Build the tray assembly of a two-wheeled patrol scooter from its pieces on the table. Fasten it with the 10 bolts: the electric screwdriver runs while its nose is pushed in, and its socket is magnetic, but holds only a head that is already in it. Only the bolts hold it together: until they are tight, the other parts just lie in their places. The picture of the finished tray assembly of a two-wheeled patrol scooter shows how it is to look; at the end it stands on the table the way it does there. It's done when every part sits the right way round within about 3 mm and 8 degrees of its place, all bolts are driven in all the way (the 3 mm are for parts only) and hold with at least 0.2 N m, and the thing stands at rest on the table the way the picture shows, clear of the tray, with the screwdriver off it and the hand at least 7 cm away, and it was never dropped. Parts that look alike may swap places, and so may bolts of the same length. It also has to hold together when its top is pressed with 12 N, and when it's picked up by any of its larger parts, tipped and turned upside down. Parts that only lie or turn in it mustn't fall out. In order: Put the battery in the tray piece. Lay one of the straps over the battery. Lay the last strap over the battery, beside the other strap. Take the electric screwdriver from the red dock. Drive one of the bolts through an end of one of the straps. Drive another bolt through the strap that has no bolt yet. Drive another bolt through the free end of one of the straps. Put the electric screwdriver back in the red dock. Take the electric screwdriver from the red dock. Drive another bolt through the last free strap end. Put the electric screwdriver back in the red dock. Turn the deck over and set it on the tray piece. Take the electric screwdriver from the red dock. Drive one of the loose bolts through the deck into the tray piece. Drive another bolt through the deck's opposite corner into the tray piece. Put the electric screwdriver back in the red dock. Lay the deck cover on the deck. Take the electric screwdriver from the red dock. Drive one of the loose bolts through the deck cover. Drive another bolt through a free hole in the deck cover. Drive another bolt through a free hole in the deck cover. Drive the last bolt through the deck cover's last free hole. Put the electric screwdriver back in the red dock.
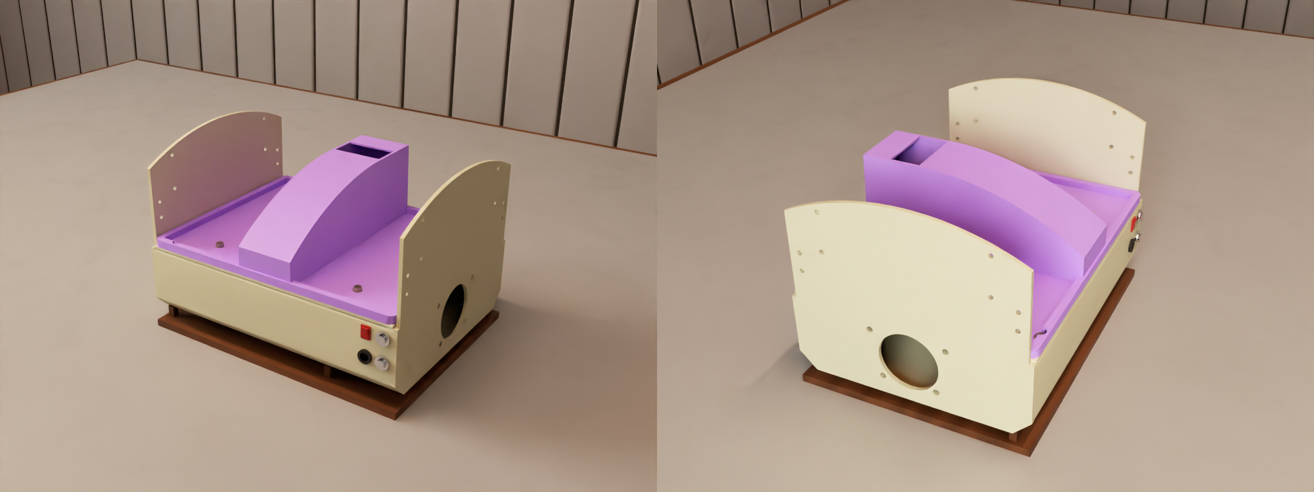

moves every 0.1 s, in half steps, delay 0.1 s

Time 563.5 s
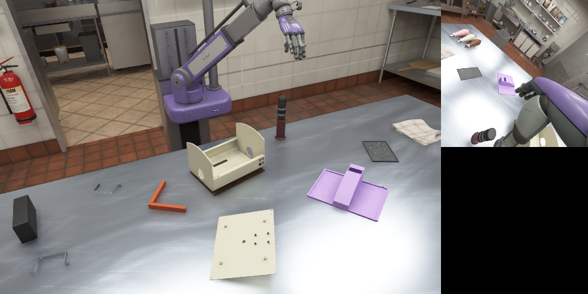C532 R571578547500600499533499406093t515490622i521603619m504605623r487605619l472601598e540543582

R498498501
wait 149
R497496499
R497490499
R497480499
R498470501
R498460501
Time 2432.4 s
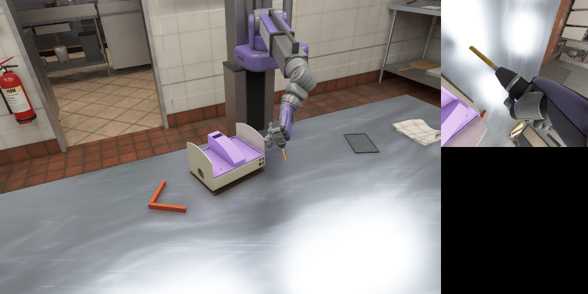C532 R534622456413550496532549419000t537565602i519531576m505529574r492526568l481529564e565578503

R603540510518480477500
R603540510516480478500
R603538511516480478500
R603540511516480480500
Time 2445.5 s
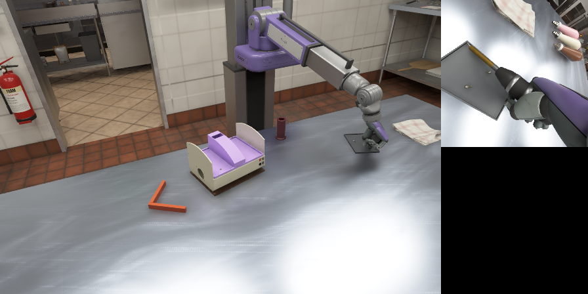C532 R637667502459590489590539483000t537565602i519531576m505529574r492526568l481529564e621603529

Ri501499478
hold
Rl504500498
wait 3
Rl504501498
hold
Rm501500498
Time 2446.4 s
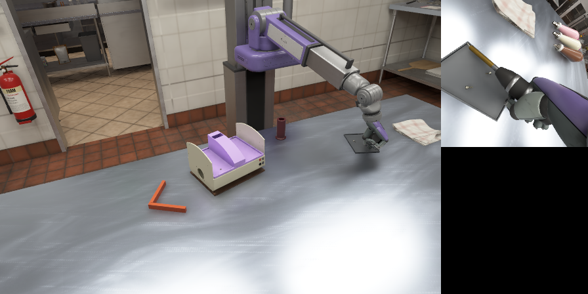C532 R637667502459590489590539484000t537565602i519531576m506529574r492526568l481529565e621603529

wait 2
R499496503l504502498
hold
R501496502498500494500m500500498
R503498501497498491500r499502485
R504498501497494486500i500500478
R506498500496492482500t497508496
R508498497494492477500m499500498
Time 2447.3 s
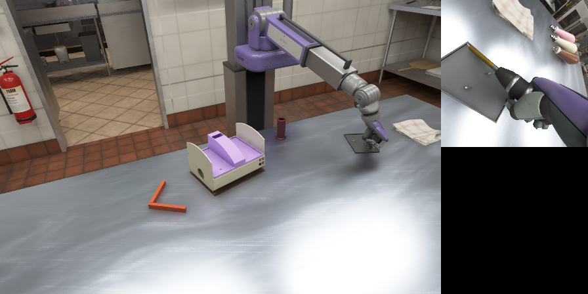C532 R639667502465593486593533486000t537565602i519531576m506529574r492526568l481529565e618604530

R508498499492490471500
R510498499492488469500t497508495
R510498499492486469500
R512498498492486469500
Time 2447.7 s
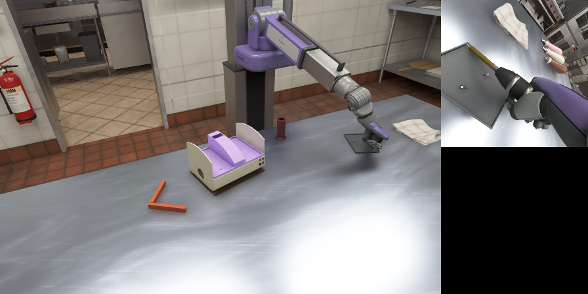C532 R641668501484597480599515493000t536565603i519531576m505529574r492526568l481529565e611607531

R510496499492486469500
R506496500494492477500
Rm501500497
Rl504501497
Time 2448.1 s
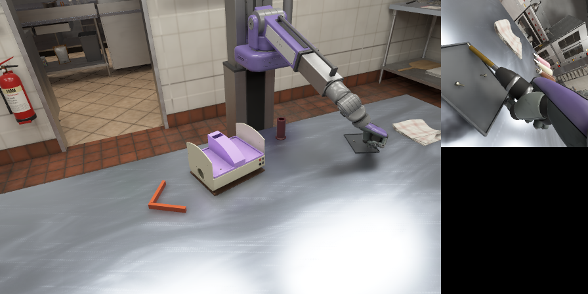C532 R644668500502597474600498501000t536565602i519531576m505529574r492526568l481529565e606610531

Rt498508494
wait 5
Rt498507496i501499479
hold
R499494498m500500498
R498492494
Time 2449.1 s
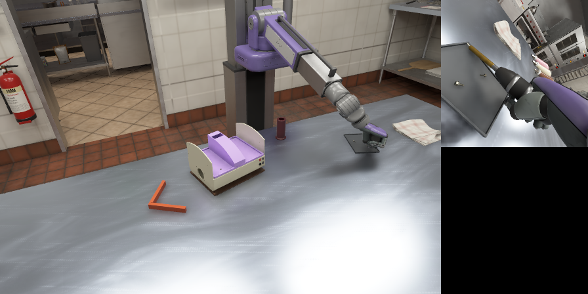C532 R644668500503597474600497501000t536565601i519531576m506529574r492526568l481529564e606611530

R496492489r500502485
R495492487
R494494489
hold
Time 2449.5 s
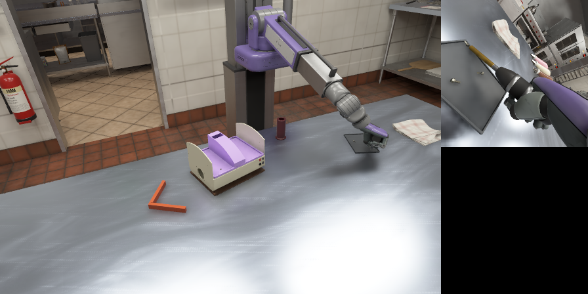C532 R644667498503597474600497501000t536566601i519531576m506529574r492526568l481529564e606610528

R498496501
hold
hold
hold
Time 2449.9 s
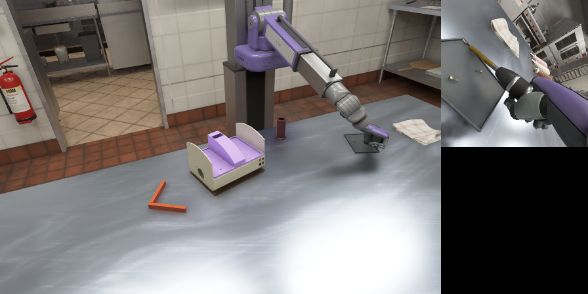C532 R643667497503597474600497500000t536565601i519531576m506529574r492526568l481529564e606610528

Rr499502485
hold
hold
hold
R498496501502498499500
hold
hold
hold
Rm499500498
hold
hold
Ri500500479m500500498
Rt497508496
hold
Rm501500498
Rl504500498
hold
hold
hold
hold
Rl504501498
hold
hold
Rl504502498
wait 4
Rl504501497
Ri501499478
Rt498508494r500502485
hold
Rm499499498
hold
hold
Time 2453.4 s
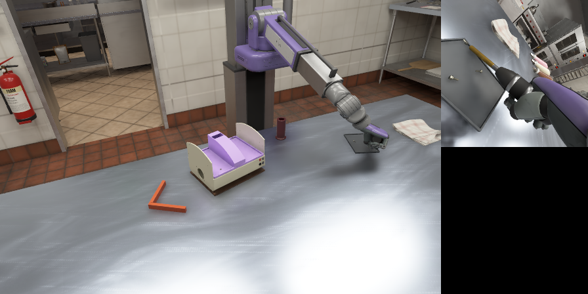C532 R643667497503597474600497501000t536565601i519531576m506529574r492526568l481529564e606610528

Rm500500498
Rt498507496
hold
Rr499502485
Rm501500498
Rt497507496
hold
hold
hold
hold
Rt497506496i500500479
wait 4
Rm500501498
hold
Rl504502498
hold
Rm499500497
hold
Rt498507497
R497492503
R499490503
R498486501m501500498l504501497
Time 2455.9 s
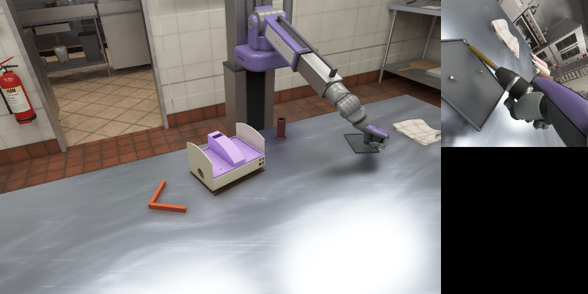C532 R643666497503597474600497501000t536565603i519531576m505529574r492526568l481529565e605610528

R496482501501502502500
R494480502502504506500
R494482502503504508500t498508495m500499498
R492488503504506511500
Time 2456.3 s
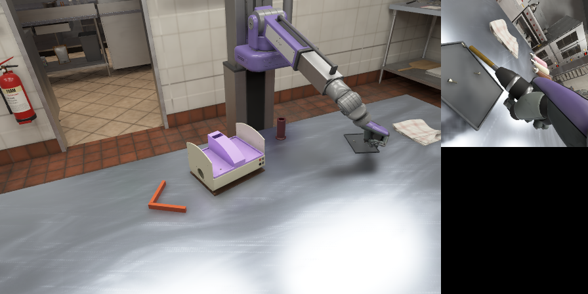C532 R643664497500597475600500499000t536565603i519531576m506529574r492526568l481529564e606607528

R491492503505508513500
R491494503505508515500i501499479
R492496503505508515500
R492496503508508516500
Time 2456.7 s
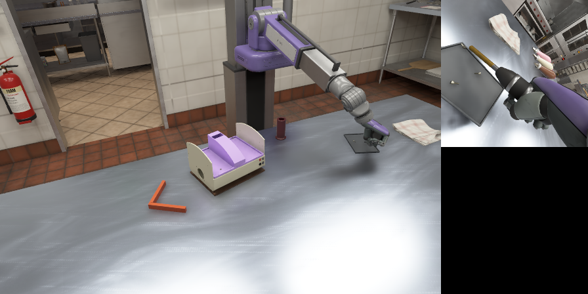C532 R641663498490597478599509495000t537565603i519531576m505529574r492526568l481529564e608605528

R491496503508510516500t497508494
R489494504506510517500
R489494506505508515500
R491494505505508515500
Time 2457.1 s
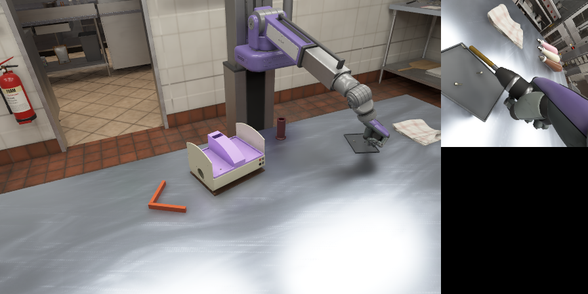C532 R639663499477596483597521488000t536566601i519531576m505529574r492526568l481529564e613602528

R491496503505508515500
R491496503506510517500m500500497l504500498
R489494504506510517500t498507496
R489492504506510517500
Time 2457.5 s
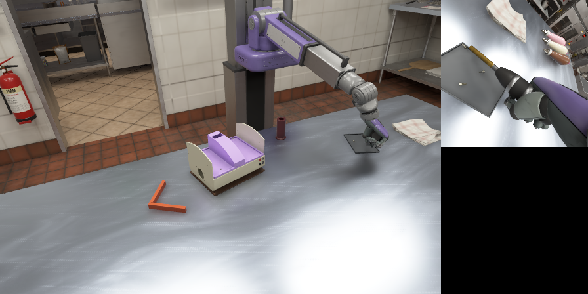C532 R637663499465593488593533483000t536566601i519531576m505529574r492526568l481529564e617600527

R489492506506510519500
R487492506508514525500
R484490508511518532500l504501498
R480488509514522540500t497507496
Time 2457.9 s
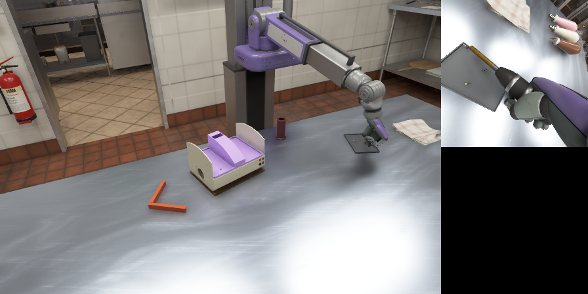C532 R634662501449586497584549477000t537566601i519531576m505529574r492526568l481528564e623599526

R479486512516526547500
R479484513517528551500l504502498
R484482514517528551500
R486482513516526547500
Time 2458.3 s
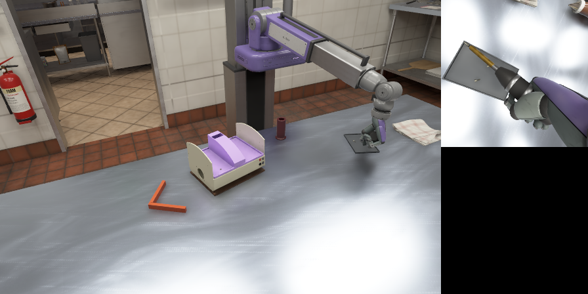C532 R629659504426564517558576470000t536566602i519531576m505529574r492526568l481529565e636600520

R487486511514522540500
R490492508510516528500i500500479m501501498r500502486
R494498506506510517500
hold
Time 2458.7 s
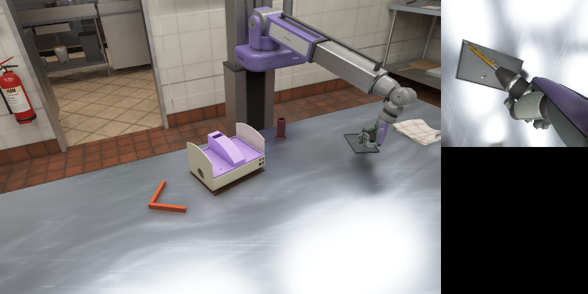C532 R627657506417546531537588470000t536566602i519531576m506529574r492526568l481529565e643603515

R499500503m500500498
hold
hold
hold
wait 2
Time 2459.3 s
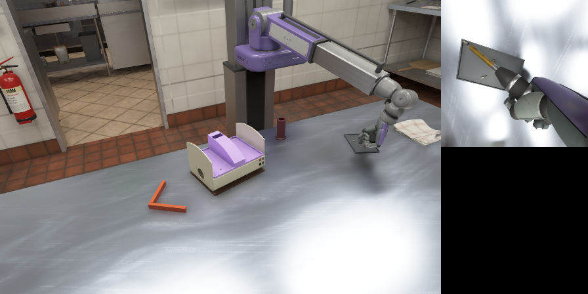C532 R627657506416545531536588470000t537566601i519531575m506529574r492526568l481529564e644604515

hold
hold
hold
Rt498506496m499499498
hold
hold
hold
Rr499502486
hold
Rm501500498
hold
hold
hold
hold
hold
Rl504501497
hold
hold
hold
Ri501499478
hold
Rm500501498
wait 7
Ri500500479m500500498
hold
Rt497507497
hold
hold
Rm499499498
hold
hold
hold
Rm501500497
hold
hold
hold
Rt497507495m500500498
hold
hold
hold
Rt498507496i501499479
hold
Rl504502498
hold
hold
Rl504501498
hold
Rt498506496
hold
hold
hold
hold
R501500502499498498500
R501504504499496496500
R504506505498496494500
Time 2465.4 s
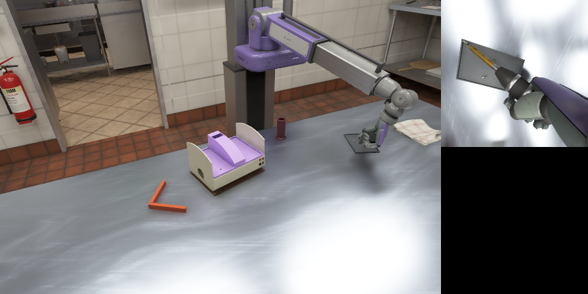C532 R627658506416545530537588470000t537566601i519531576m505529574r492526568l481529565e644604516

R504506507498496494500
R504506505
R502506506t497506497i500500479
R500504506
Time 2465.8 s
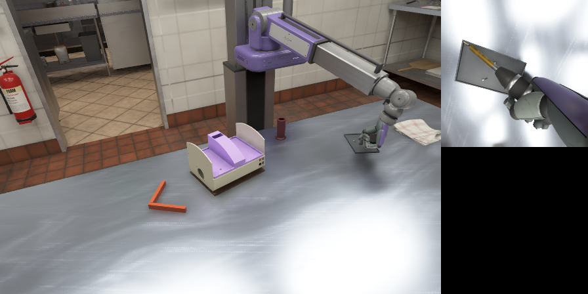C532 R628660507416547528539587470000t537566601i519531576m505529574r492526568l481529565e644605518

R501502508
R501500508
R501498508
Rl504501497
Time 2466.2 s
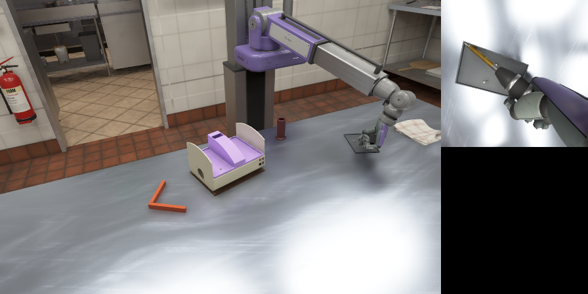C532 R629661508416547528539587470000t536565602i519531576m505529574r492526568l481529565e644606519

hold
hold
hold
hold
Rm500501498
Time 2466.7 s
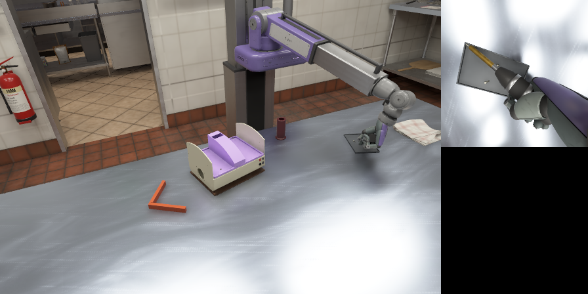C532 R629661508416547528539587471000t536565602i519531576m505529574r492526568l481529564e644606519

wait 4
Rm501500498
hold
R499496503499500498500
R499498503498498494500
R500500500496496489500
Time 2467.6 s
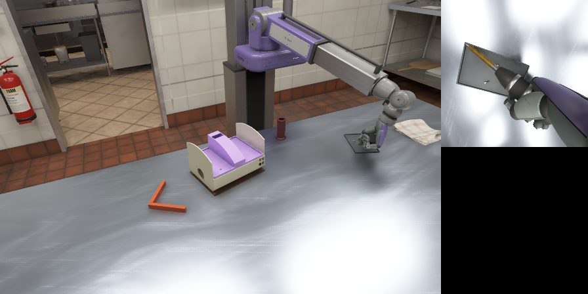C532 R629661508417548528540587471000t536565602i519531576m506529574r492526568l481529564e644606519

R500502500495492485500r500502486
R502502499494492483500m500499498
R504502499492490477500i501499479
R506504498491486473500
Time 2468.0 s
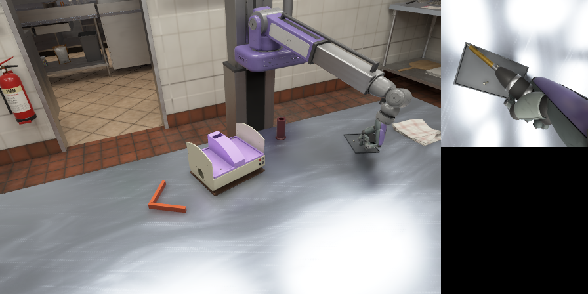C532 R629662508420556522549582470000t536565602i519531576m506529574r492526568l481529564e640604522

R506506498490484470500l504501498
R508506497489484468500m499500498
R507504496488486466500
R508504497489486468500t498506496
